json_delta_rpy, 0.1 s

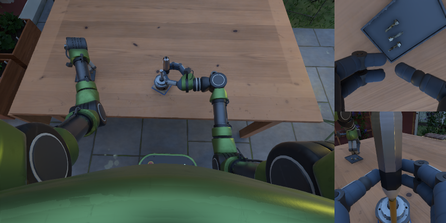R 542 17 193, 62 78 -12, 79 -62 4, 22, tips 0 -19 143, 12 20 146, -12 19 145. L 642 470 48, 1 -1 -100, 61 79 0, 10, tips 0 14 129, 12 -13 131, -12 -13 131. Base. Camera 89 3 825, 36 1 -93, 3 -100 0

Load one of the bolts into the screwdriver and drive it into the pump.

{"right": {"position": {"x": 0.1, "y": 0.5, "z": -0.4}, "grip": 0.06}}
